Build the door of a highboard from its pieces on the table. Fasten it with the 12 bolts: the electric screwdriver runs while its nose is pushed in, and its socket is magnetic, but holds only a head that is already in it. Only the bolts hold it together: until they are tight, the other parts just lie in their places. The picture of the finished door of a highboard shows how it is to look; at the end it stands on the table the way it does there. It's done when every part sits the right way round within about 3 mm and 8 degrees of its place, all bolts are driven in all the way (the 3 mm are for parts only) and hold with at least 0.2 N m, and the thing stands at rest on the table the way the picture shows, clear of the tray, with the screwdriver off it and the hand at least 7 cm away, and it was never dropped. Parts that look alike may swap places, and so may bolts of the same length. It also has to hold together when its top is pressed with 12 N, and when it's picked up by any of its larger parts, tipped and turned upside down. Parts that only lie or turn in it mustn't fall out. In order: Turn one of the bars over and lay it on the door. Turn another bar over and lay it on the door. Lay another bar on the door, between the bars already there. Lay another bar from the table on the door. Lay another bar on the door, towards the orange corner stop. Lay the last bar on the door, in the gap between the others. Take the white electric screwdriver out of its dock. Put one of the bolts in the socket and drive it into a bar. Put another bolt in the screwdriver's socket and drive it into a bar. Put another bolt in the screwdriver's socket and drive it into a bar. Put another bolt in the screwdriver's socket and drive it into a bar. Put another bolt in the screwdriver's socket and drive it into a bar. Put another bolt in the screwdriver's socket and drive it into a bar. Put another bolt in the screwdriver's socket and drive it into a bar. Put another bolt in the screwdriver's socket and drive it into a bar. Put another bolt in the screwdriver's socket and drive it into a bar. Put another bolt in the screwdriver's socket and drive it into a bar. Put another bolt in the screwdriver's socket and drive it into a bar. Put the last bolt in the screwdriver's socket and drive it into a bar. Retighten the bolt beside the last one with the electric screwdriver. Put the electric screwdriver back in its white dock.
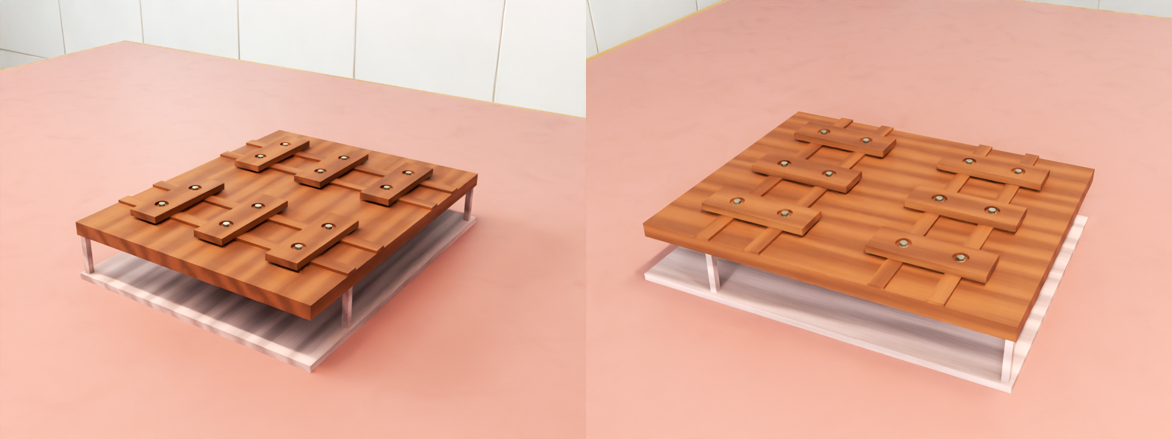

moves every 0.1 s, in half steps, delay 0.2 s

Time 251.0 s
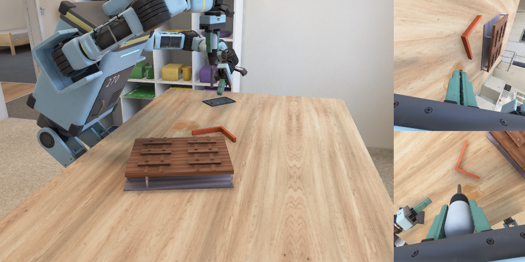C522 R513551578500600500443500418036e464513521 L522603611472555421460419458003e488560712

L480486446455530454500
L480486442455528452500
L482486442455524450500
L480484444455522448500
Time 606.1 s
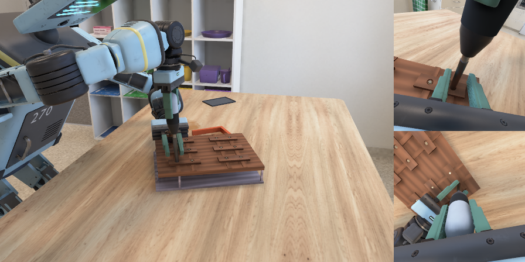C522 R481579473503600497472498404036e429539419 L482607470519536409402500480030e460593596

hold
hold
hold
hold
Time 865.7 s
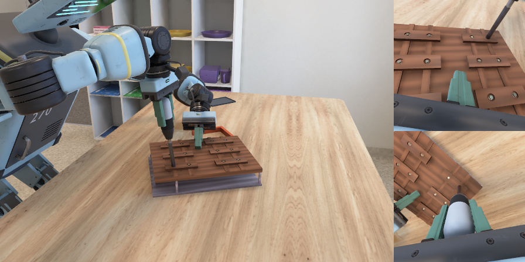C522 R477581465512599501457506410036e422540407 L499615497495555417400503508000e461583607

hold
hold
R510494483
hold
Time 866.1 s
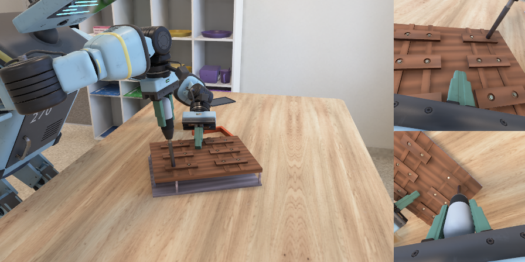C522 R478581465511599501457506410036e422540407 L499615497495555417400503508000e461583607

hold
hold
hold
hold
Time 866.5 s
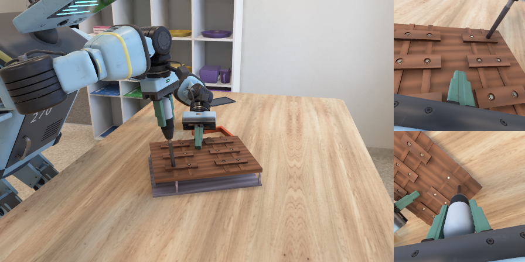C522 R478581465511599501457506410036e422540407 L499615497495555417400503508000e461583607

R512494483508502503500
R512494483509502505500
R514494482
hold
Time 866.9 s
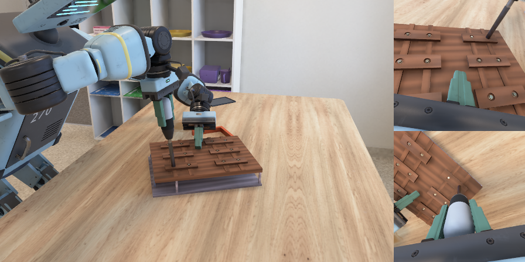C522 R478581465511599501457506410036e422540407 L499615497495555417400503508000e461583607

R514492482
R516492482509500505500
hold
hold
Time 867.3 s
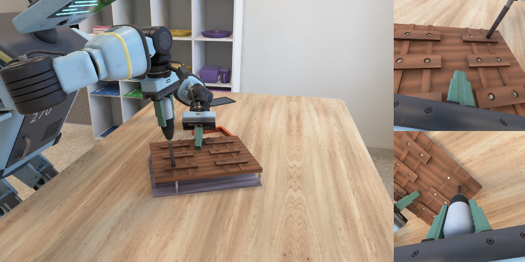C522 R478581465511599501457505410036e422540407 L499615497495555417400503508000e461583607

R515494488
hold
hold
hold
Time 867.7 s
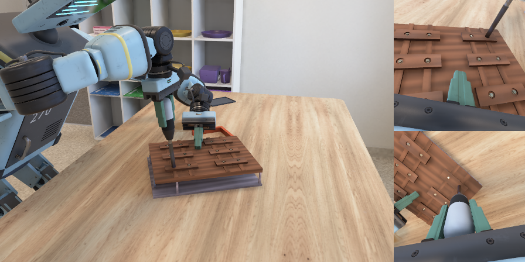C522 R478581464510600501457505410036e422540407 L499615497495555417400503508000e461583607

hold
hold
hold
R515494488510502503500
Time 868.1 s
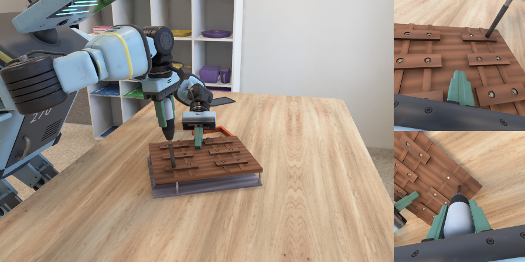C522 R478581464510600501457505410036e422540408 L499615497495555417400503508000e461583607

hold
hold
R517494486
hold
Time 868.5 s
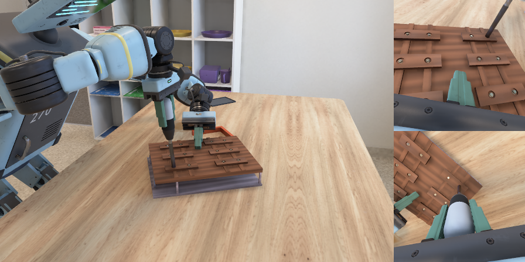C522 R478581464510600501457505410036e422540408 L499615497495555417400503508000e461583607

R519494486511502505500
hold
R519494486
R521494486
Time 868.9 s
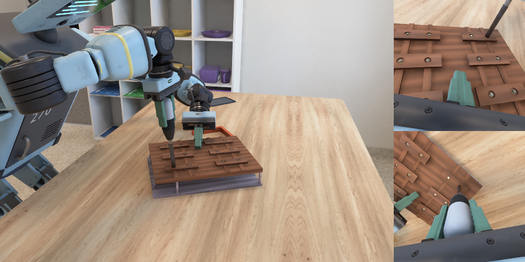C522 R478581464508600501457505410036e423540408 L498615497495555417400503508000e461583607

hold
hold
hold
hold
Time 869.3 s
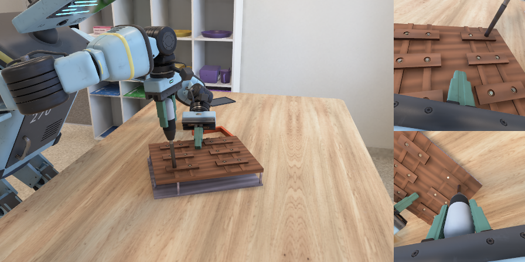C522 R479581464508600501457504410036e423540408 L499615497495555417400503508000e461583607

hold
hold
hold
hold
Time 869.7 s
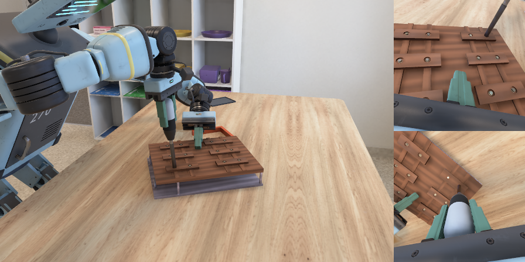C522 R479581464508600501457504410036e423540408 L499615497495555417400503508000e461583607

hold
hold
hold
R515494488
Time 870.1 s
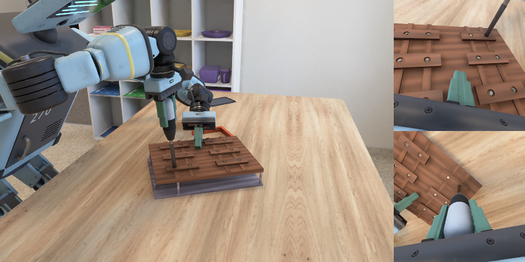C522 R479581464508600501457504410036e423540408 L499615497495555417400503508000e461583607

hold
hold
hold
hold
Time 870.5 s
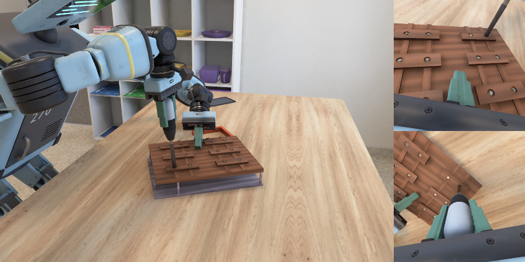C522 R479581464508600501457504410036e423540408 L499615497495555417400503508000e461583607

hold
hold
hold
hold
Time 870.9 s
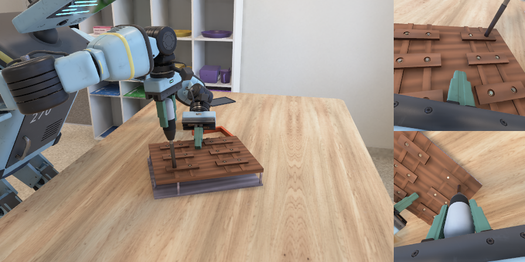C522 R479581464508600501457504410036e423540408 L499615497495555417400503508000e461583607

hold
hold
hold
hold
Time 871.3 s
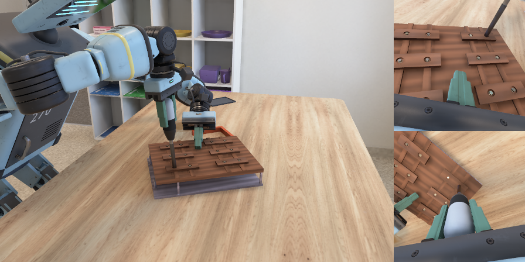C522 R479581464508600501457504410036e423540408 L499615497495555417400503508000e461583607

hold
hold
hold
hold
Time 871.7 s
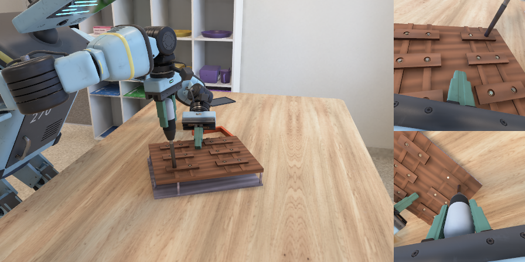C522 R479581464508600501457504410036e423540408 L499615497495555417400503508000e461583607

hold
hold
hold
hold
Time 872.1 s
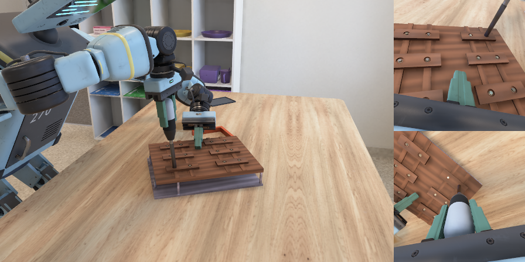C522 R479581464508600501457504410036e423540408 L499615497495555417400503508000e461583607

hold
hold
hold
hold
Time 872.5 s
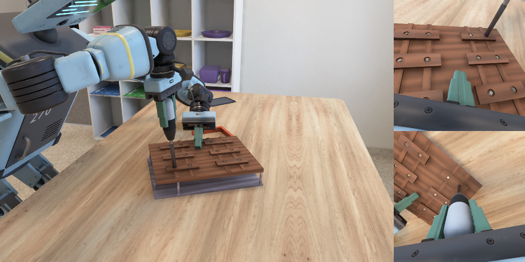C522 R479581464508600501457504410036e423540408 L499615497495555417400503508000e461583607

hold
hold
hold
hold
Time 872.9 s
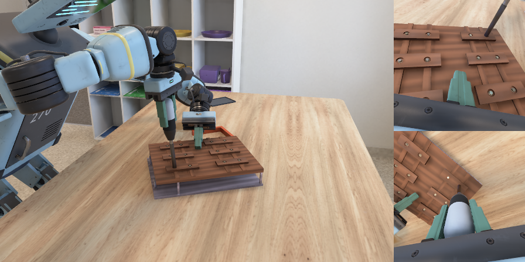C522 R479581464508600501457504410036e423540408 L499615497495555417400503508000e461583607

hold
hold
hold
hold
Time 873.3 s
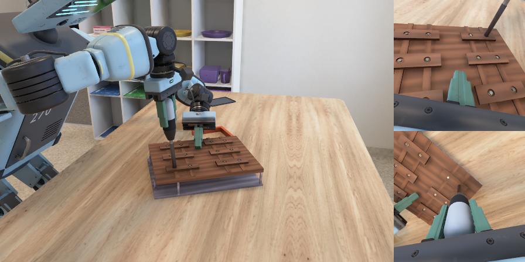C522 R479581464508600501457504410036e423540408 L499615497495555417400503508000e461583607

hold
R515494490
R513494493508502501500
R513496493
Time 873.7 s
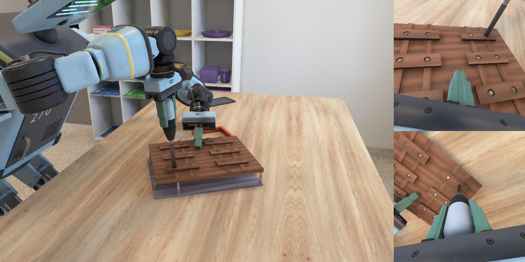C522 R479581464508600501457504410036e423540408 L499615497495555417400503508000e461583607

R511496493506500499500
R510496495
R510496495506500499500
R510498495504500498500
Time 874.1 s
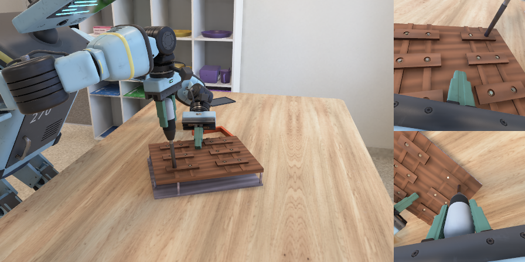C522 R479581464509600500457504410036e423540408 L499615497495555417400503508000e461583607

R508498495
hold
R509498493504502500500
hold
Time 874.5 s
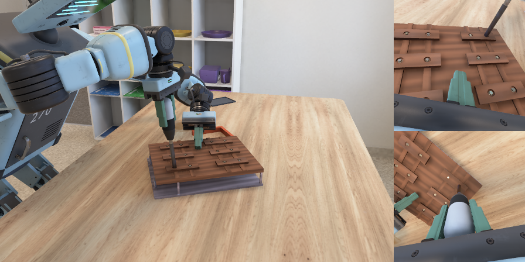C522 R478581464510599499457503410036e423540408 L499615497495555417400503508000e461583607

hold
hold
R509498493
hold
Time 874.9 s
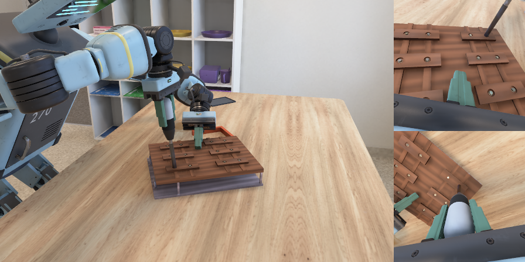C522 R478581465510599498456503410036e423540408 L499615497495555417400503508000e461583607

R510498495
hold
R508500495504500500500
hold
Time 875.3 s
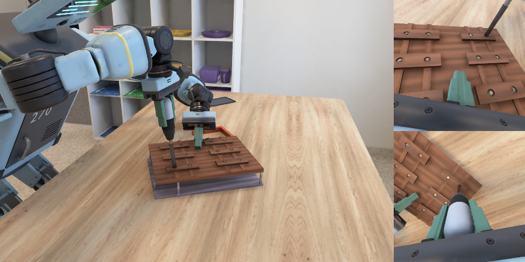C522 R478581465511599498456503410036e423539408 L499615497495555417400503508000e461583607

hold
R508500495
hold
hold
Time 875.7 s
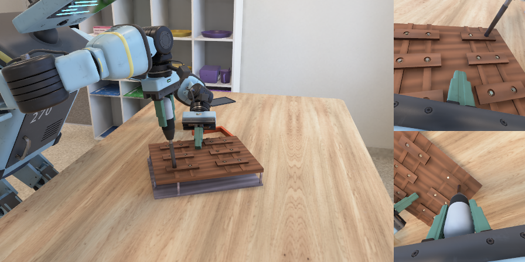C522 R478581465511599498456503410036e423539408 L499615497495555417400503508000e461583608

R508500495504500502500
R508500495
hold
hold
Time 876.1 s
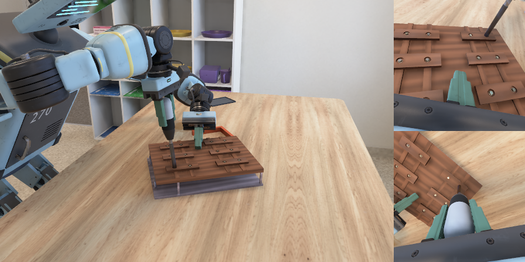C522 R478581465511599497456503410035e423539409 L499615497495555417400503508000e461583607

hold
hold
hold
hold
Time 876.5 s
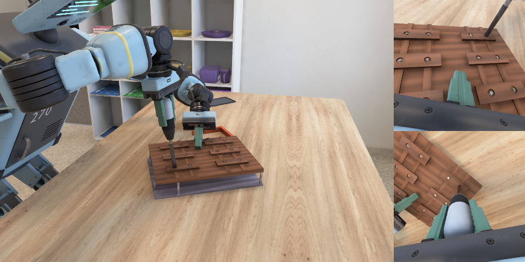C522 R478581465512599497456503410036e423539408 L499615497495555417400503508000e461583607

hold
hold
hold
hold
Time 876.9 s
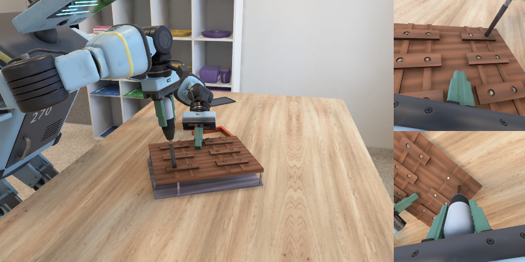C522 R478581465511599497456503410036e423539408 L499615497495555417400503508000e461583608

hold
hold
hold
hold
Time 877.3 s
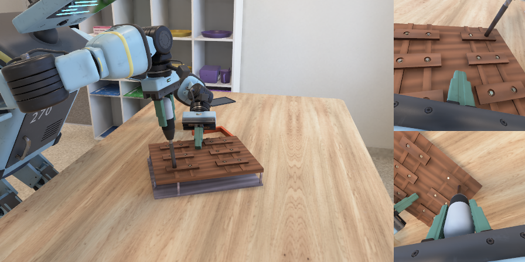C522 R478581465512599497456503410036e423539408 L499615497495555417400503508000e461583607

hold
hold
hold
hold
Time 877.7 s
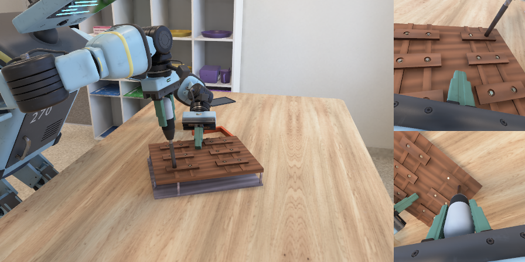C522 R478581465512599497456503410036e423539408 L499615497495555417400503508000e461583607

hold
hold
hold
hold
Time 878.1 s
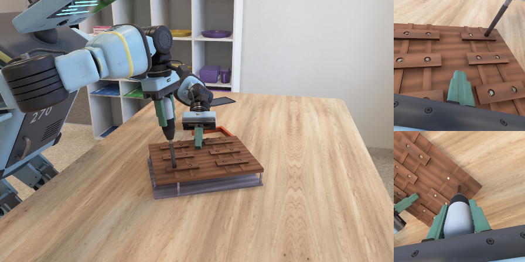C522 R478581465512599497456503410036e423539408 L499615497495555417400503508000e461583607

hold
hold
hold
hold
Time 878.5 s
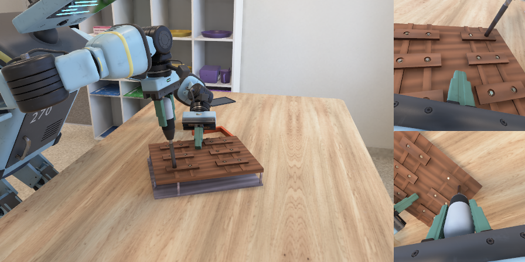C522 R478581465512599497456502410036e423539409 L499615497495555417400503508000e461583607

hold
hold
hold
hold
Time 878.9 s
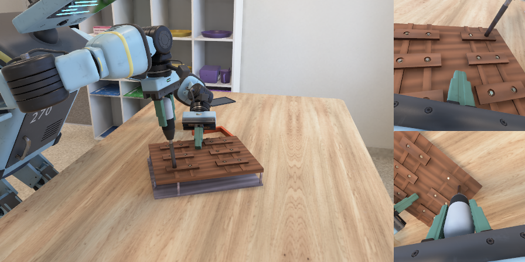C522 R478581465512599497456503410036e423539408 L499615497495555417400503508000e461583607

hold
hold
hold
hold
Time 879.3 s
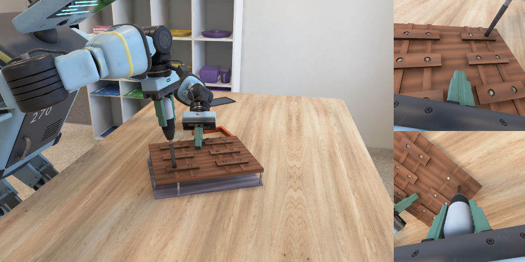C522 R478581465512599497456503410036e423539408 L499615497495555417400503508000e461583607

hold
hold
hold
hold
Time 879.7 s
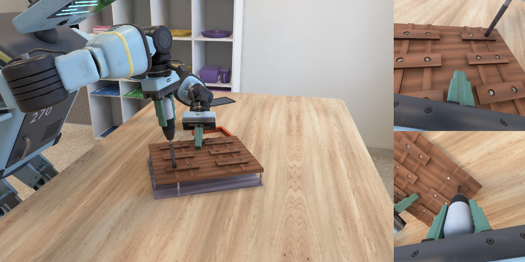C522 R478581465512599497456503410036e423539408 L499615497495555417400503508000e461583607

hold
hold
hold
hold
